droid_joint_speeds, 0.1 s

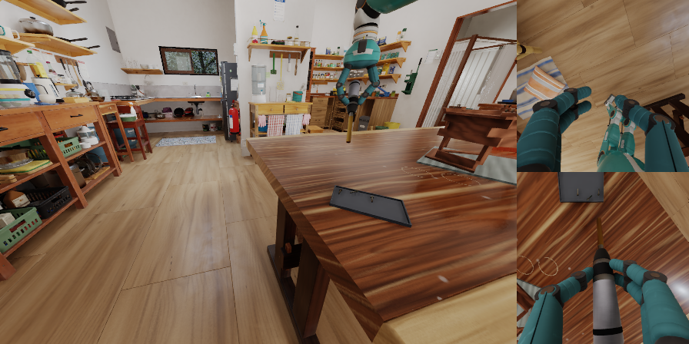R joints 73 106 -63 60 -66 95 135, 374 -661 214, -8 14 -99, 94 35 -2, 20, tips 0 -19 145, 12 17 146, -12 18 146. L joints 56 105 -20 89 104 -104 133, 419 524 291, 0 0 -100, 55 -83 0, 33, tips 0 26 146, 12 -24 147, -12 -24 146. Torso joints 428. Base. Head -44 25. Camera 169 -64 235, 65 -63 -42, -70 -72 0

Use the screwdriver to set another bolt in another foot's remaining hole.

[-0.57, 0.07, -0.37, -0.11, 0.88, -0.15, -0.30, 0.96, 0.000, 0.000, 0.000, 0.000, 0.000, 0.000, 0.000, 0.000, 0.000, 0.00, 0.00, 0.00, 0.00, 0.00, 0.00, 0.00, 0.74, 0.000, 0.000, 0.000, 0.000, 0.000, 0.000, 0.000, 0.000, 0.000, 0.000, 0.000, 0.000, 0.00, 0.00, 0.00]
